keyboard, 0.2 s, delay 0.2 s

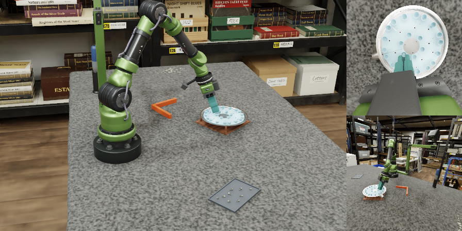R 178 718 1586, 36 93 -4, -3 -3 -100, 6. Camera 1534, 0 43 90, 100 -1 0

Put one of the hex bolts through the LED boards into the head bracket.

> f1 x1
